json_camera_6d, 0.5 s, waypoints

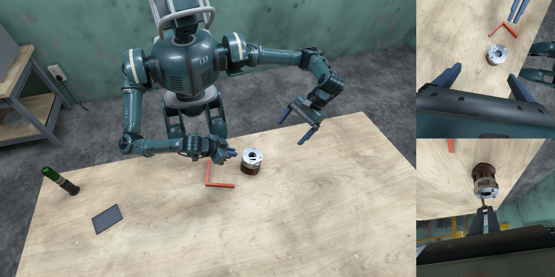R 99 55 845, 73 17 67, -38 -72 59, 10. L 310 -27 797, -40 72 57, -46 -70 55, 104. Base. Camera 907, -5 -60 -80
{"right": {"position": [0.099, 0.055, 0.845], "rotation": [-0.577, 0.677, 0.457, -0.376, -0.717, 0.587], "gripper": 0.010}, "left": {"position": [0.310, -0.027, 0.797], "rotation": [-0.798, 0.042, -0.602, -0.455, -0.697, 0.555], "gripper": 0.104}, "base": [0.000, 0.000, 0.000]}

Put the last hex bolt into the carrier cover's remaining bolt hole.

{"right": {"position": [0.137, 0.038, 0.843], "rotation": [-0.542, 0.662, 0.518, -0.351, -0.738, 0.576], "gripper": 0.000}, "left": {"position": [0.310, -0.027, 0.797], "rotation": [-0.797, 0.042, -0.602, -0.455, -0.697, 0.555], "gripper": 0.104}, "base": [0.000, 0.000, 0.000]}
